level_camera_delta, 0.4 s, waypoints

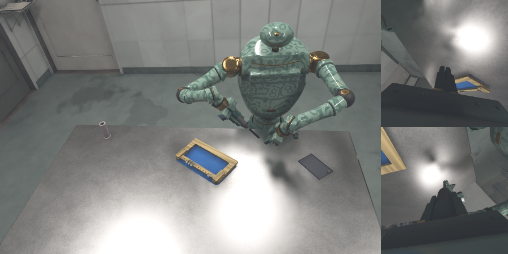R 144 1046 1194, 64 76 -12, 49 -28 83, 35. L 284 1181 1160, -47 82 32, -38 14 -92, 2. Base. Camera 1282, -7 66 74, 99 11 0

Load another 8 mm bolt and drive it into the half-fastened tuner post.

R503503500500500500490 L490497506503497502501 B500500500
